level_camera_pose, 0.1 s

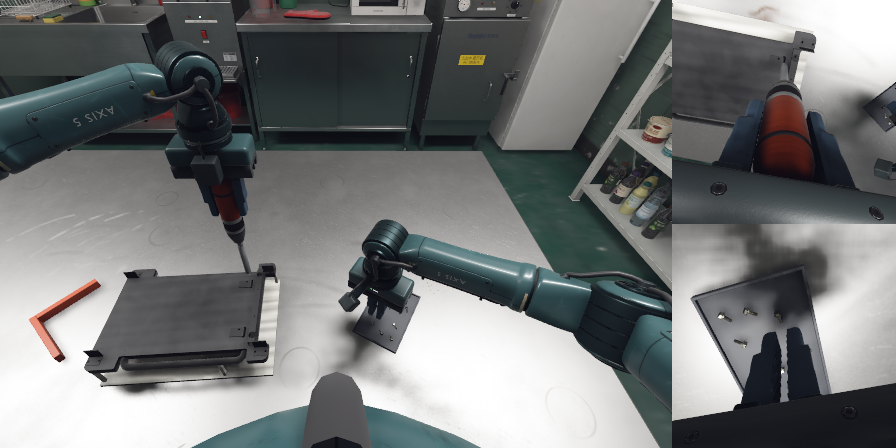R 83 586 353, 2 100 3, -85 0 53, 7. L -175 346 399, 0 100 0, 100 0 2, 34. Base. Head 0 44. Camera 1384, 0 69 72, 100 0 0
R521646338502600503415500553007 L456586350500600500600500502034 B500500500 E500500

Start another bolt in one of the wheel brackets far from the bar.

R521648338502600503415500553009 L455587350500600500600500502024
